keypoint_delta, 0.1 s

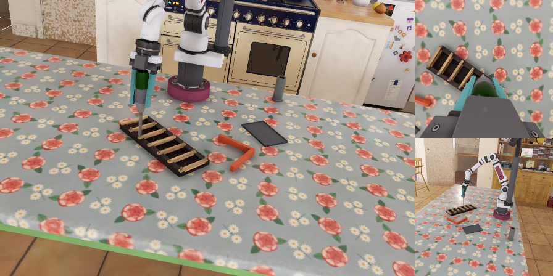R -135 497 997, -7 97 -22, -95 0 31, 37. Camera 644, 6 51 86, 99 -12 0

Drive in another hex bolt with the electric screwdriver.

R500502500465500511535500488
